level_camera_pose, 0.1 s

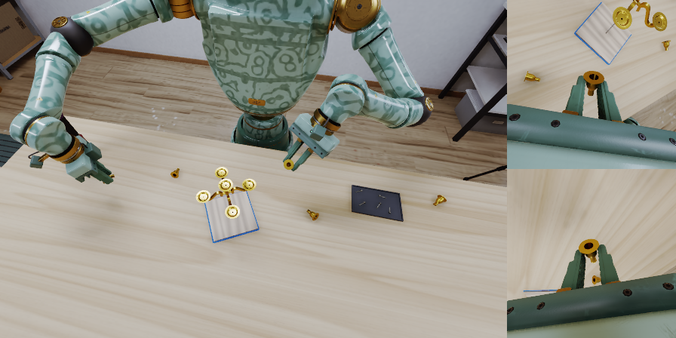R -420 595 387, 20 98 8, -48 3 87, 20. L 103 526 386, -49 83 -25, -68 -18 72, 19. Base. Camera 690, 0 82 57, 100 0 0
R395649347520598508452503587020 L526632346451583475432482572019 B500500500

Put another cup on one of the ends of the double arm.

R395649347520598507452503587017 L513626341434563459436481574017
